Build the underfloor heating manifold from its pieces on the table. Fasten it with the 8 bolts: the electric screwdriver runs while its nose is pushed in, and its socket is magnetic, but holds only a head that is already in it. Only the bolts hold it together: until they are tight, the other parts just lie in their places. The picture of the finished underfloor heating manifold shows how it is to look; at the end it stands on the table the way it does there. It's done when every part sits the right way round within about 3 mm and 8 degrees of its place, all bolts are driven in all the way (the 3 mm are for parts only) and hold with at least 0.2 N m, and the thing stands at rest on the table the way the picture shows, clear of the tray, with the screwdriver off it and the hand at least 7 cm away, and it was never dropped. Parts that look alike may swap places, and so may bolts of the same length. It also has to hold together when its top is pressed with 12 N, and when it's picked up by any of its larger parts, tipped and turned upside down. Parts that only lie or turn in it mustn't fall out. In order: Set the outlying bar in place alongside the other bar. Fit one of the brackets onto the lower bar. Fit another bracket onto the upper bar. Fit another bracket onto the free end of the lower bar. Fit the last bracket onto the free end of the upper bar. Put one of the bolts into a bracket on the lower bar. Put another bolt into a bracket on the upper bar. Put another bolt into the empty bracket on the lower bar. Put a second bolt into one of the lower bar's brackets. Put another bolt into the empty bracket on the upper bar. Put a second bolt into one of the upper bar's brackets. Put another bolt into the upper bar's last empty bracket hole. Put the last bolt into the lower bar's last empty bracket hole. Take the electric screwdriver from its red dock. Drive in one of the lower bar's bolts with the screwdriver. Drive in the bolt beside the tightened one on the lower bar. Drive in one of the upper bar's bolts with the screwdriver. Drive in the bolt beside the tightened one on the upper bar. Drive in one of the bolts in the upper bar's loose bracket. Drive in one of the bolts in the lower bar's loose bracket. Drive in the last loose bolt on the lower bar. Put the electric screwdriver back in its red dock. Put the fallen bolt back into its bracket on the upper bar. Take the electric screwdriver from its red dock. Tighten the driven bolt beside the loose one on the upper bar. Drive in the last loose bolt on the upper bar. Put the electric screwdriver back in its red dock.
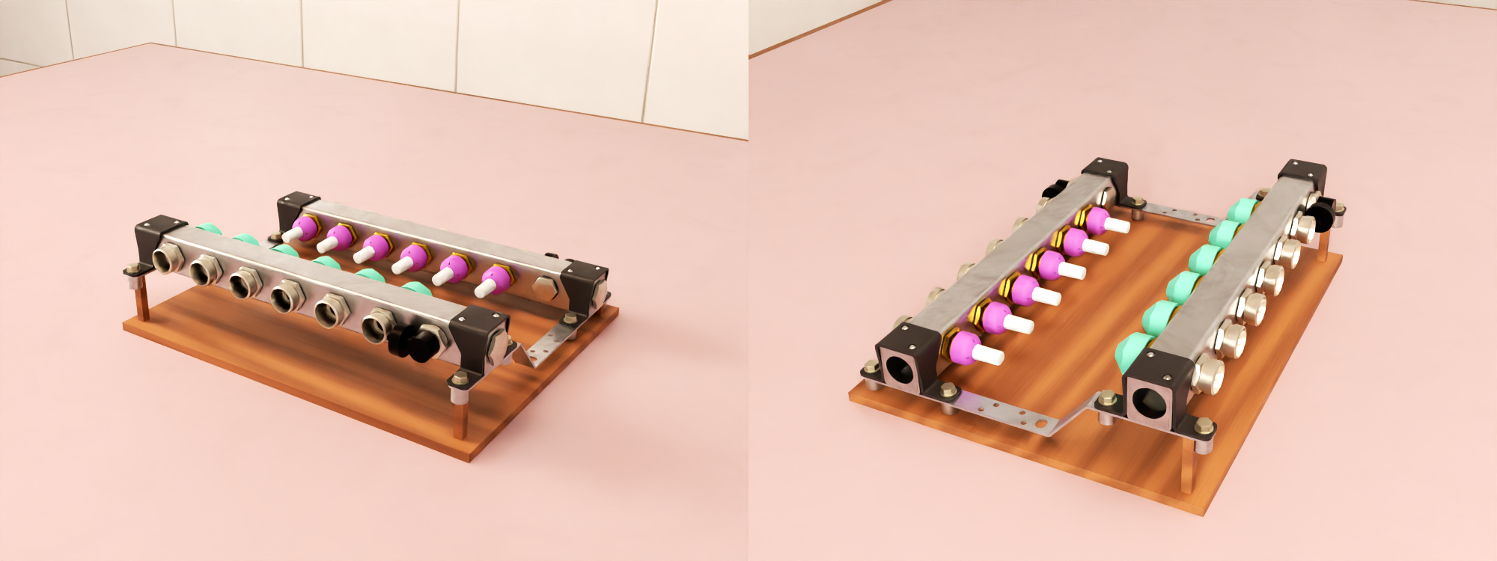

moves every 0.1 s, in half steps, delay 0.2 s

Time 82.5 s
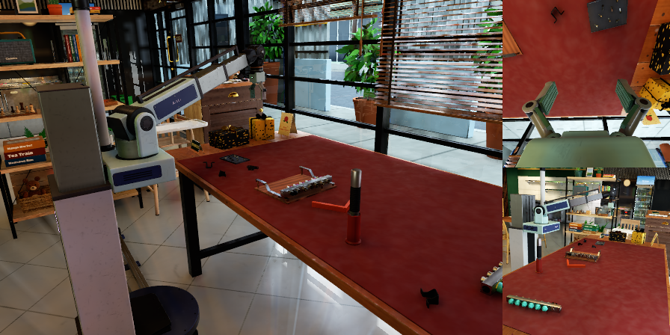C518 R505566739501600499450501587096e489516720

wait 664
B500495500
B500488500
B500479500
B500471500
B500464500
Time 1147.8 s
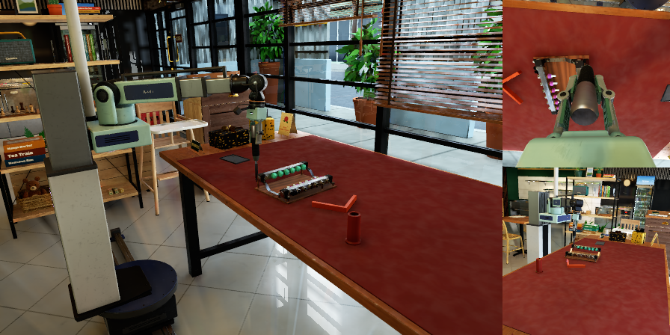C518 R499592632492599492441502581030e480537641

hold
R500498500
hold
hold
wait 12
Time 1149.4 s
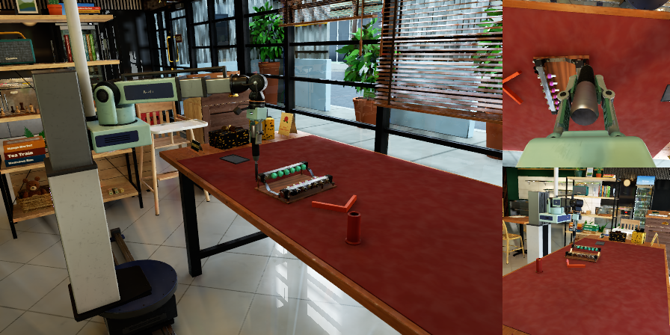C518 R499592632492599492441502581030e480537641

hold
hold
hold
hold
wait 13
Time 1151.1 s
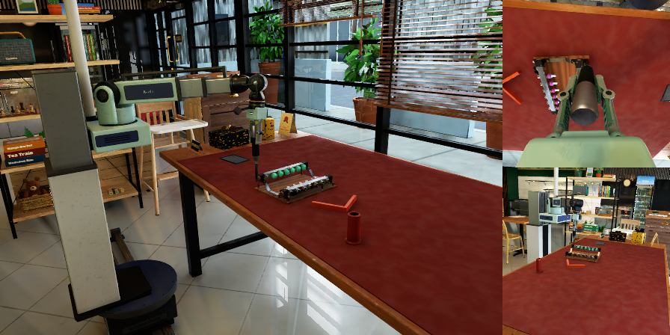C518 R499592632492599492441502581030e480537641

hold
hold
hold
hold
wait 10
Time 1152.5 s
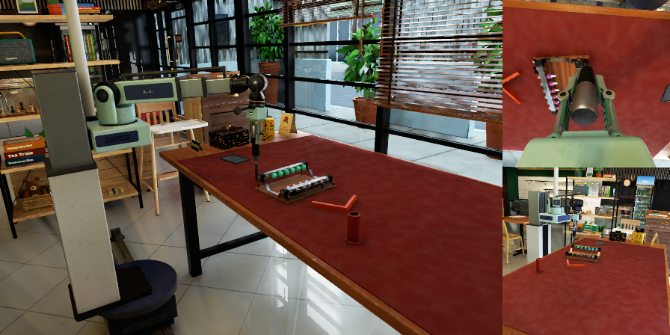C518 R499592632492599492441502581030e480537641

hold
hold
hold
hold
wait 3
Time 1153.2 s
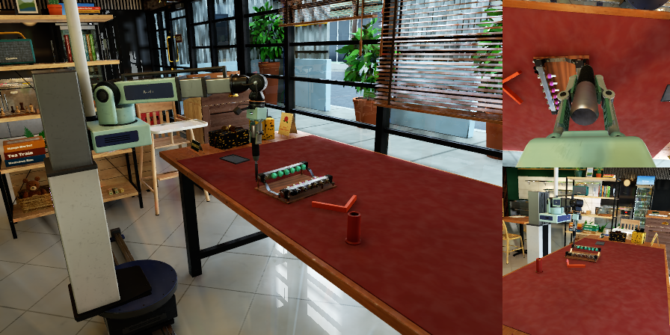C518 R499592632492599492441502581030e480537641

hold
hold
hold
hold
hold
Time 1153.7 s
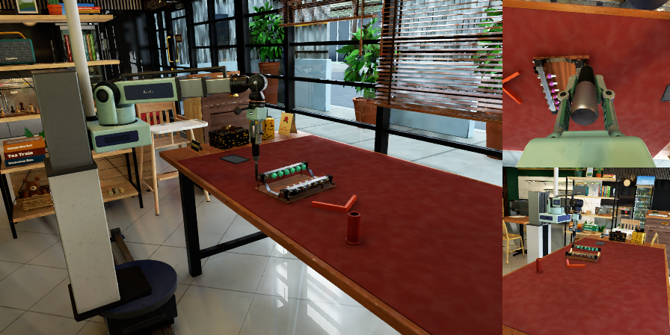C518 R499592632492599492441502581030e480537641

hold
hold
hold
hold
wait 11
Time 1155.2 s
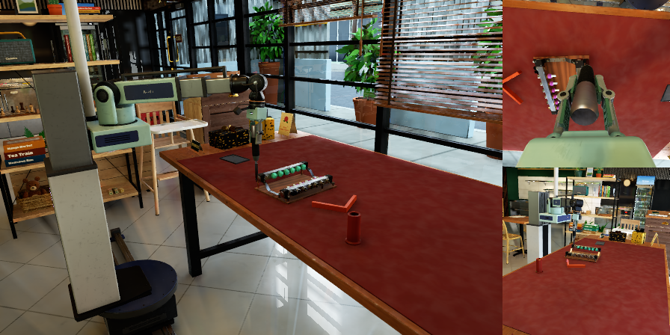C518 R499592632492599492441502581030e480537641

hold
hold
hold
hold
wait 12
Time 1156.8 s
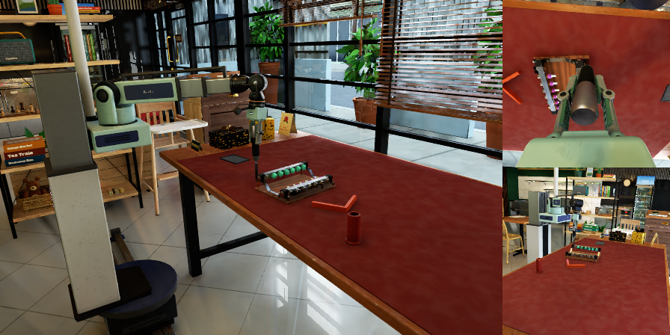C518 R499592632492599492441502581030e480537641

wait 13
R500500500
R500502500
R500504500
R500506500
R500508500
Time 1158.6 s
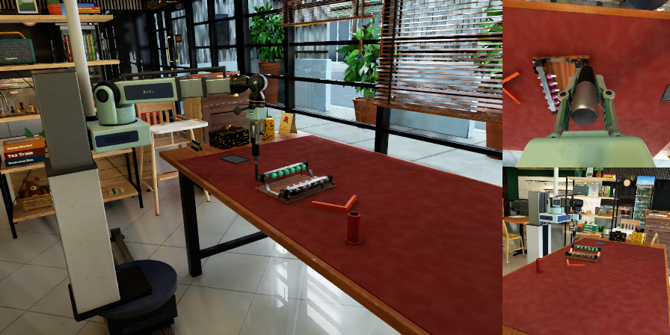C518 R499592632492599492441502581030e480537641

hold
R500508500
hold
hold
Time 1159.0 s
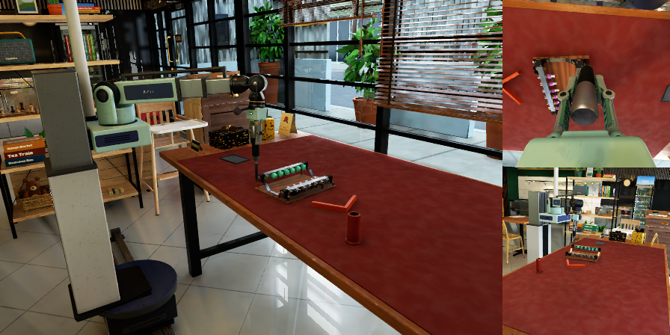C518 R499593632492599492441502581030e480537641

hold
R502506500
hold
hold
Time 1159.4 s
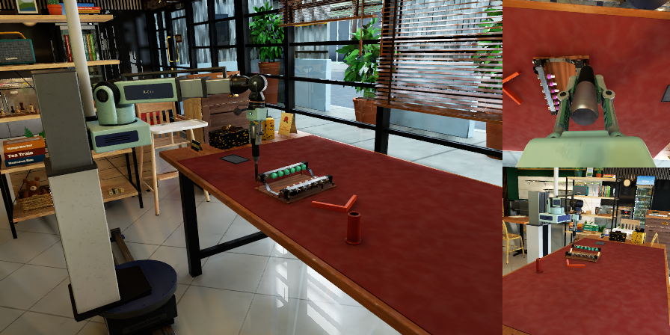C518 R499593632492599492441502581030e480537641

R500508500
R500506500
hold
hold
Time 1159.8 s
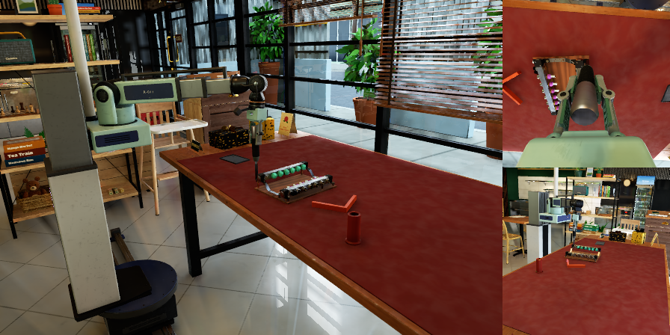C518 R499593632492599492441502581030e480538641

hold
hold
hold
hold
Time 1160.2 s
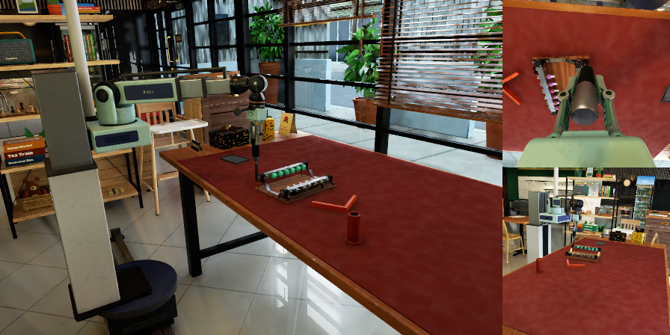C518 R499593632492599492441502581030e480538641

hold
hold
hold
hold
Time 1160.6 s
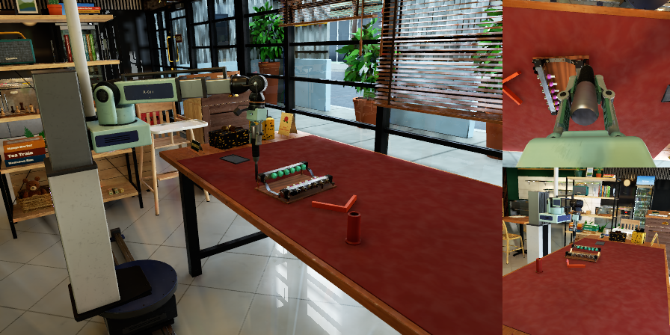C518 R499593632492599492441502581030e480538641

hold
hold
hold
hold
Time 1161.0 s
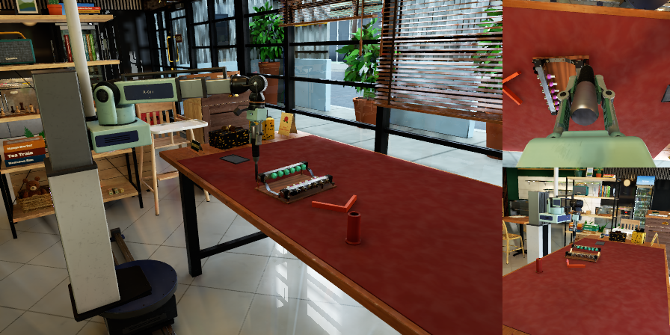C518 R499593632492599492441502581030e480538641

hold
hold
hold
hold
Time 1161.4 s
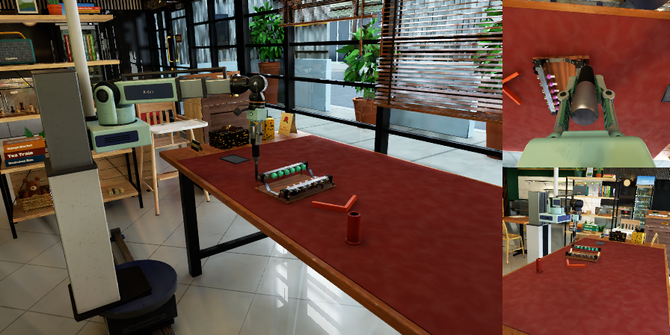C518 R499593632492599492441502581030e480538641

hold
hold
hold
hold
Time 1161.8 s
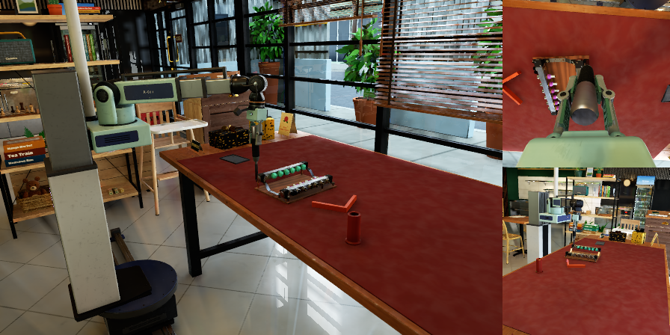C518 R499593632492599492441502581030e480538641

hold
hold
hold
hold
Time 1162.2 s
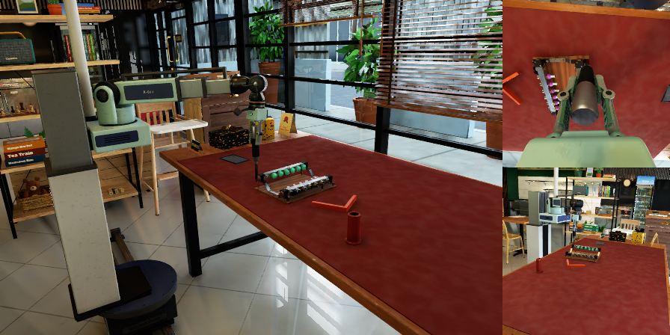C518 R499593632492599492441502581030e480538641

hold
hold
hold
hold
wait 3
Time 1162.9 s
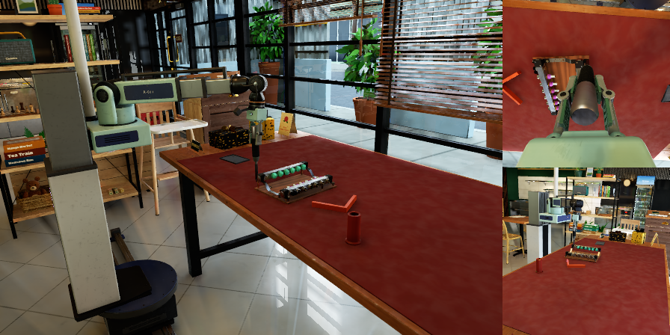C518 R499593632492599492441502581030e480538641

hold
hold
hold
hold
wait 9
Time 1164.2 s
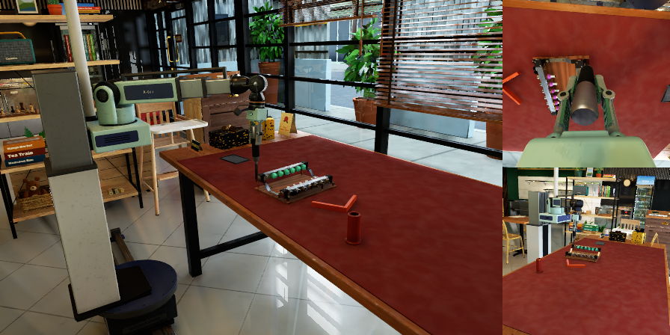C518 R499593632492599492441502581030e480538641

hold
hold
hold
hold
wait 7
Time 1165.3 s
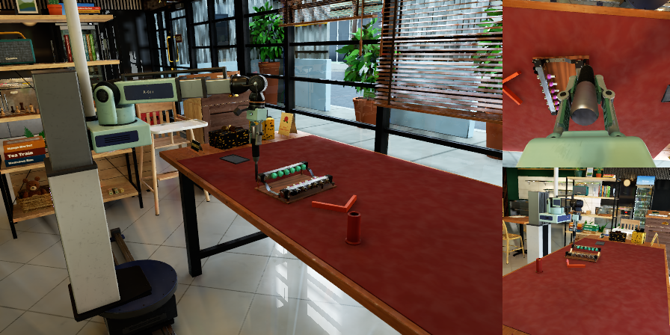C518 R499593632492599492441502581030e480538641

hold
hold
hold
hold
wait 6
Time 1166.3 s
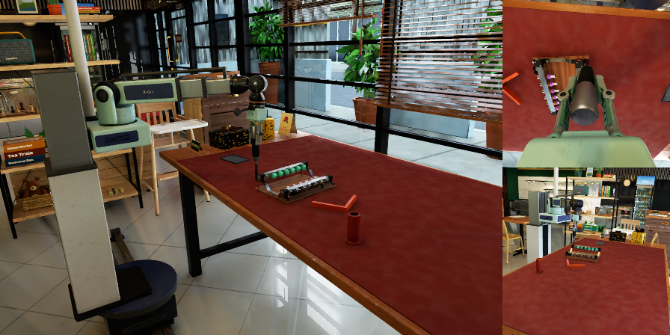C518 R499593632492599492441502581030e480538641

hold
hold
hold
hold
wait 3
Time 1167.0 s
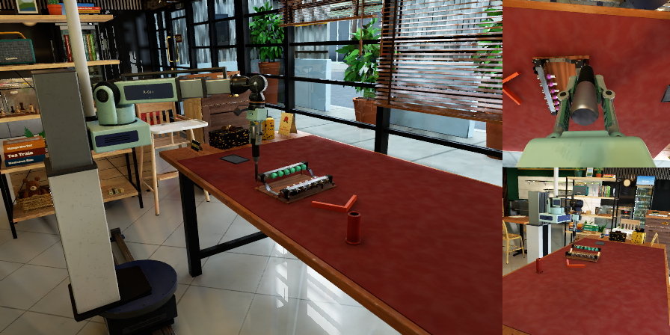C518 R499593632492599492441502581030e480538641

hold
hold
hold
hold
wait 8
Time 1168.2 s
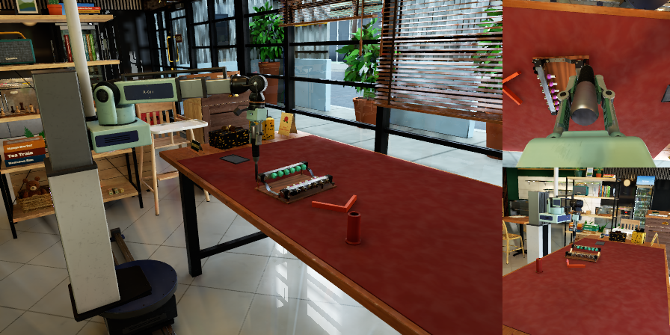C518 R499593632492599492441502581030e480538641

hold
hold
hold
hold
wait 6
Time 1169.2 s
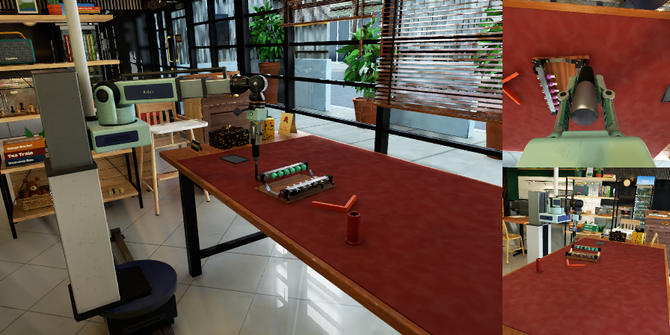C518 R499593632492599492441502581030e480538641

hold
hold
hold
hold
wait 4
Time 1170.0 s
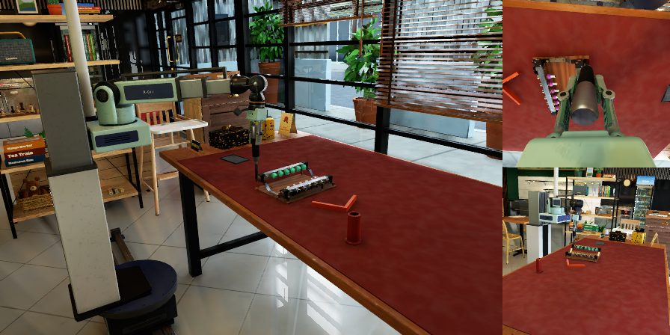C518 R499593632492599492441502581030e480538641

hold
hold
hold
hold
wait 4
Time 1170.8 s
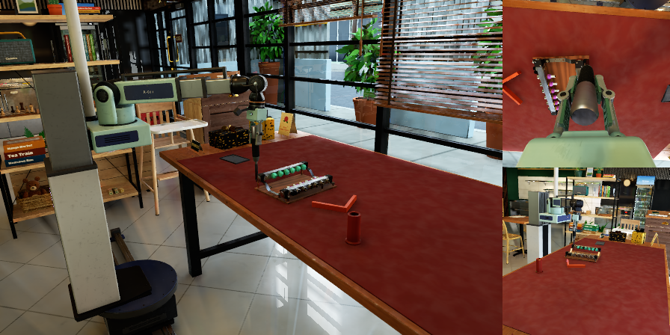C518 R499593632492599492441502581030e480538641

hold
hold
hold
hold
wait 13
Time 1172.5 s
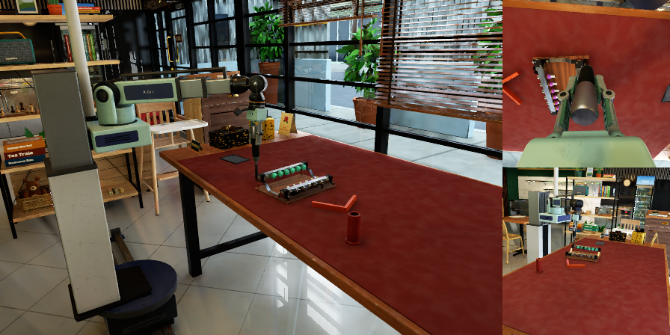C518 R499593632492599492441502581030e480538641

hold
hold
hold
hold
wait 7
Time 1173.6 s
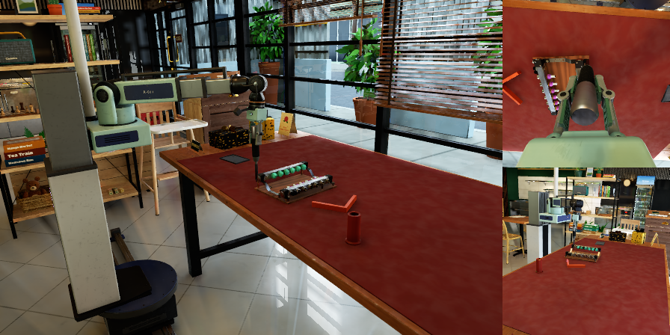C518 R499593632492599492441502581030e480538641

hold
hold
hold
hold
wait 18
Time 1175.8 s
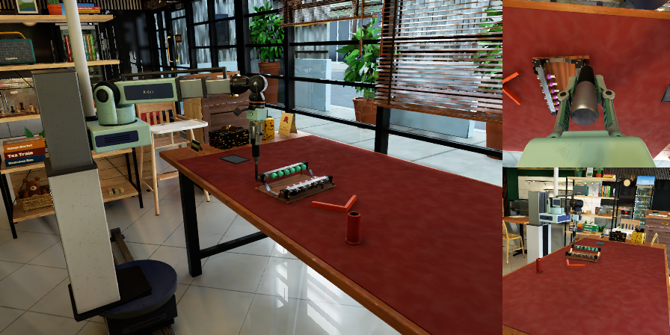C518 R499593632492599492441502581030e480538641

hold
R500502500
R500498500
R500492500
R500490500
R500484500
R500476500
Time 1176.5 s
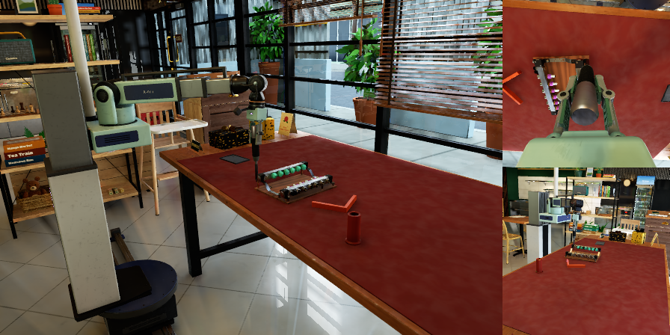C518 R499593632492599492441502581030e480537641

R500468500
R500462500
R500454500
R500448500
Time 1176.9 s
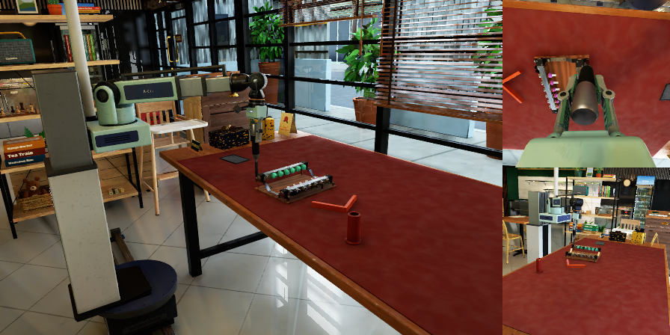C518 R499590632492599492441502581030e480535641

R500450500
R500456500
R500470500
R500482500
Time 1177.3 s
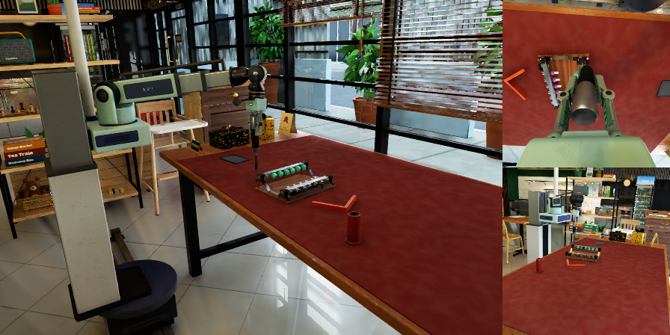C518 R499583632492599492441502581030e480529641

hold
R500496500
hold
hold
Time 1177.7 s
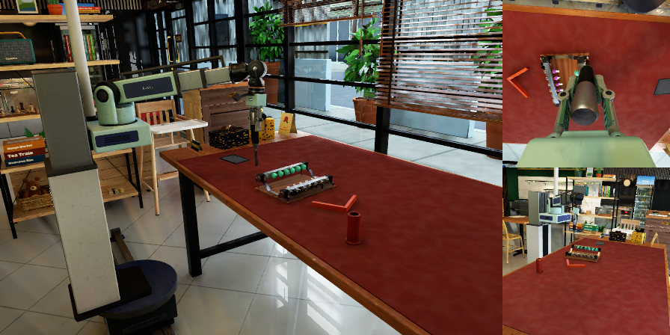C518 R499579632492599492441502581030e480526641

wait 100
R500490500
R500476500
R506462494500502502500
R515454487500504502500
R536458470498508504500
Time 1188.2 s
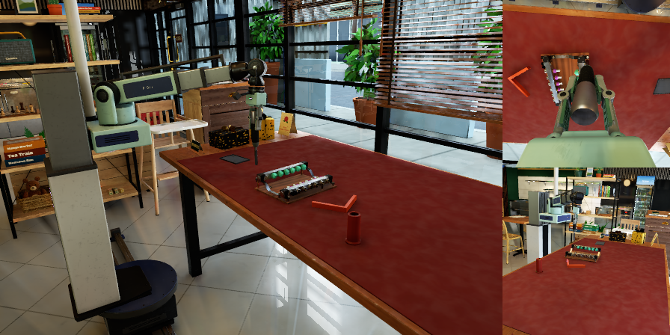C518 R500576632492599492441502581030e480523641

R558472452496514506500
R579492435491522509500
R596510425489526511500
R600526419489528511500
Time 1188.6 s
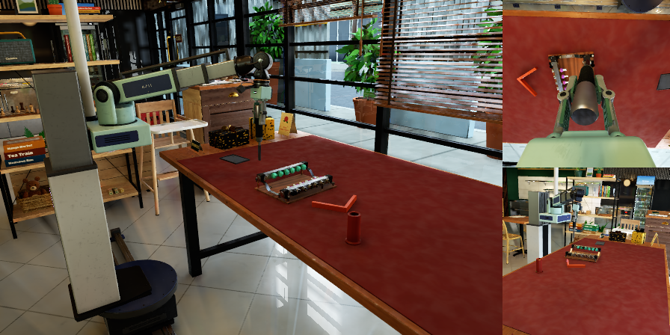C518 R505572627489599491445502584030e486519638

R600538421489528511500
R587546430489526509500
R570552443489522509500
R549552457492516505500
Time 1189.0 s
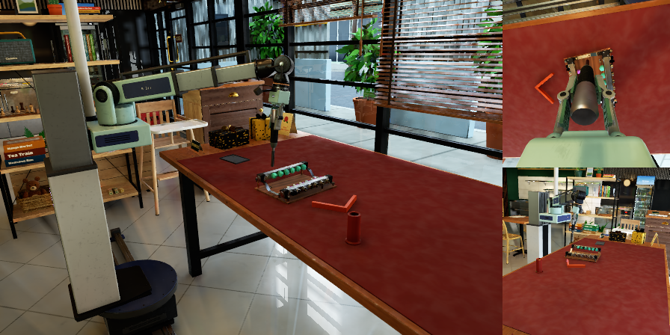C518 R521576615481597488458504591030e505522628

R528548472494510504500
R513538485
hold
hold
